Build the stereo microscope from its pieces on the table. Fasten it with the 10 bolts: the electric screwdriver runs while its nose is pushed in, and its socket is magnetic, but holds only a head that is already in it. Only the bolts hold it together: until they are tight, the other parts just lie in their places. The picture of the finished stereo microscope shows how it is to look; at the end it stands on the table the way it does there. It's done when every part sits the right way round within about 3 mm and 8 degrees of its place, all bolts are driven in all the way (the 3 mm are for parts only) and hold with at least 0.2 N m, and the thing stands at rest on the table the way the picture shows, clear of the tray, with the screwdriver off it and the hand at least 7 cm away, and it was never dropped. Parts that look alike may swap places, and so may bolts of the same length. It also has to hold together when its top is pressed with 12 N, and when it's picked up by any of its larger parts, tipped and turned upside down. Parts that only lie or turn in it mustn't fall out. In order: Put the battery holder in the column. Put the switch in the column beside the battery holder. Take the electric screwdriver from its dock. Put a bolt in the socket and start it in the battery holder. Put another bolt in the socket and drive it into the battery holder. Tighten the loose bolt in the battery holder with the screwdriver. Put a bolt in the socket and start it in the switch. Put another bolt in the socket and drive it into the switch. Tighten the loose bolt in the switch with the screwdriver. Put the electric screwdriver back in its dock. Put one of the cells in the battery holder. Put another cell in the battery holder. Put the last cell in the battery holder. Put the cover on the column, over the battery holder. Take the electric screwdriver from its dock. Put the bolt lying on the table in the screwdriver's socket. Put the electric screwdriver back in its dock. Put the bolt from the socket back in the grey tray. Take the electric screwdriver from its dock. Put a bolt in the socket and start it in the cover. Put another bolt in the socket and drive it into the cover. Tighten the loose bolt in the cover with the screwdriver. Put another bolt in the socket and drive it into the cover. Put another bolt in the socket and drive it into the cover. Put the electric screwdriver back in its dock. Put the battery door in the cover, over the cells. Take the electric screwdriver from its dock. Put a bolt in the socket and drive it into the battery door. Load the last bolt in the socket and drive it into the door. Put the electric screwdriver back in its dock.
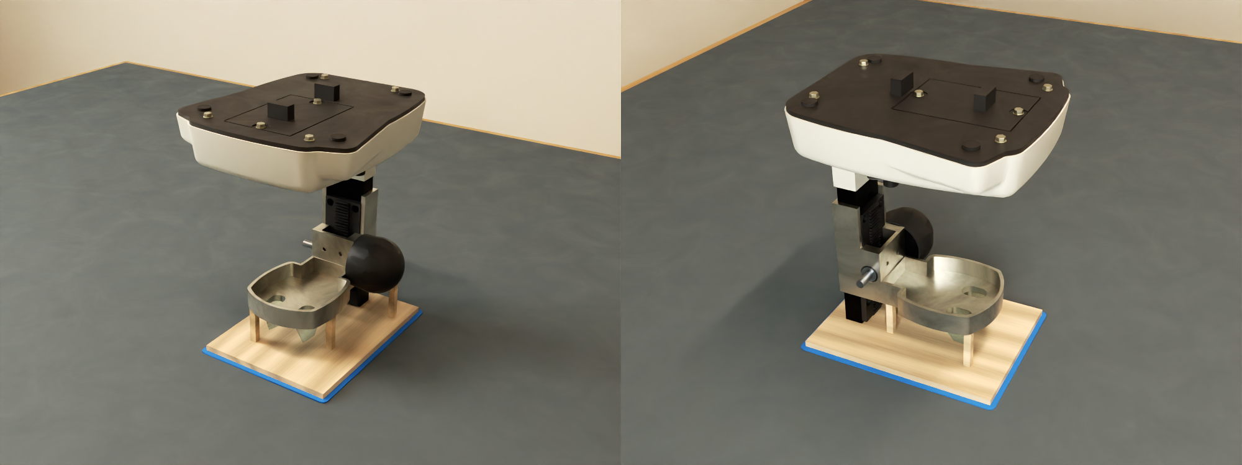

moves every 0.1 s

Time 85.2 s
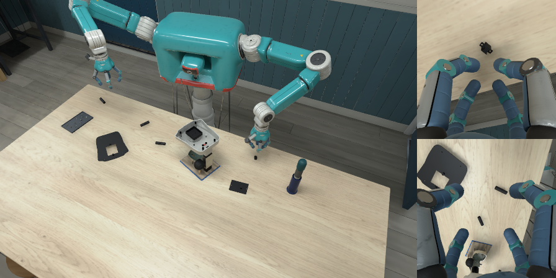C547 R380693526500600500595499531071t500458623i542500623m500542623r457500623e349626590 L554745465501600500400501505027t500520623i520500623m500480623r480500623e609656495

hold
hold
hold
hold
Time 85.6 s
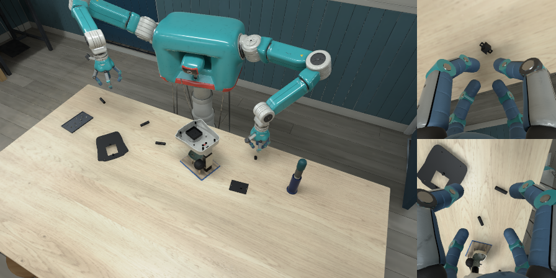C547 R380693526500600500595499531071t500458623i542500623m500542623r457500623e349626590 L554745465501600500400501505027t500520623i520500623m500480623r480500623e609656495

hold
hold
hold
hold
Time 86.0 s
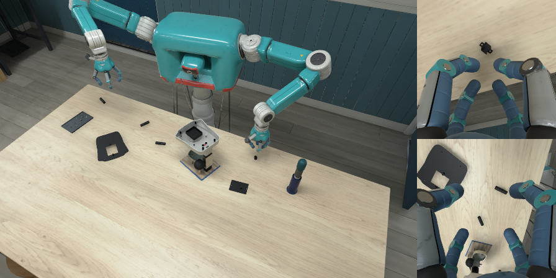C547 R380693526500600500595499531071t500458623i542500623m500542623r457500623e349626590 L554745465501600500400501505027t500520623i520500623m500480623r480500623e609656495

hold
hold
hold
hold
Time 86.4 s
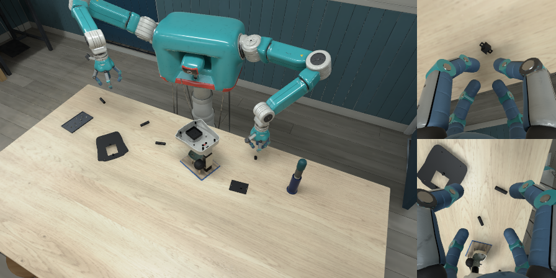C547 R380693526500600500595499531071t500458623i542500623m500542623r457500623e349626590 L554745465501600500400501505027t500520623i520500623m500480623r480500623e609656495

L499503501500499500500
L499510501499498500500
L499520500499496500500
L499528499500494501500
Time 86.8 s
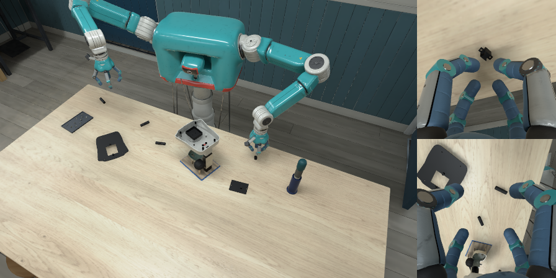C547 R380693526500600500595499531071t500458623i542500623m500542623r457500623e349626590 L554752465501600500400501500027t500520623i520500623m500480623r480500623e608658494

L499527499500495501500
L499522500500497500500
L500516501
L501512501
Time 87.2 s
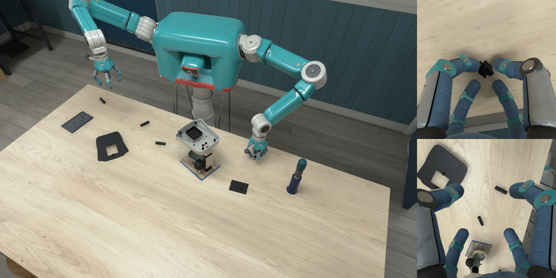C547 R380693526500600500595499531071t500458623i542500623m500542623r457500623e349626590 L554761465501600500400501496027t500520623i520500623m500480623r480500623e606665491

L500508501
L500505501
L500502500
hold
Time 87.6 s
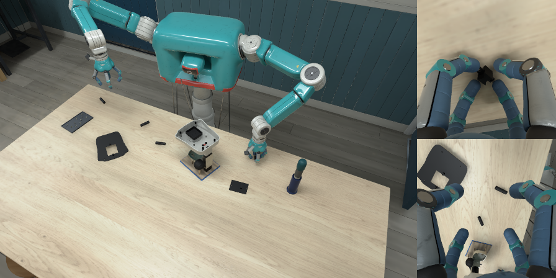C547 R380693526500600500595499531071t500458623i542500623m500542623r457500623e349626590 L554764465501600500400501496027t500520623i520500623m500480623r480500623e605667491

hold
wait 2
Lt500496500i496500500m500505500r504500500
hold
Lt500496500i496500500m500505500r505500500
